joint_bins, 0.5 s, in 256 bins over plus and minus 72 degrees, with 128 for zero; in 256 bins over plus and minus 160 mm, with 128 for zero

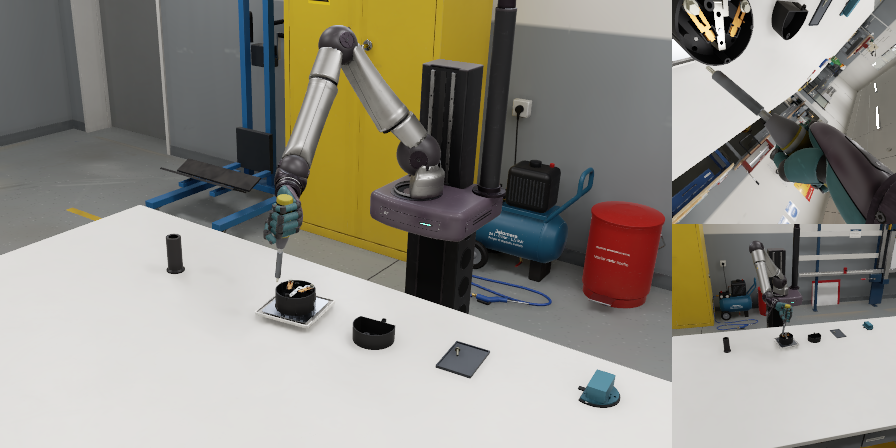R joints 59 38 43 116 -75 -40 -78, 610 -60 236, 99 -8 -8, 6 96 -29, 0, tips 36 65 102, 19 34 73, 5 33 72, -9 28 68, -21 28 67. Torso joints 634. Base. Camera 1727 956 880, -74 -55 -38, -60 80 1

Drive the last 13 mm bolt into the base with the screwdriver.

135 131 126 137 119 113 128 0 128 128 128 128 128 128 128 128 128 128 128 128 128 128 128 128 128 128 128
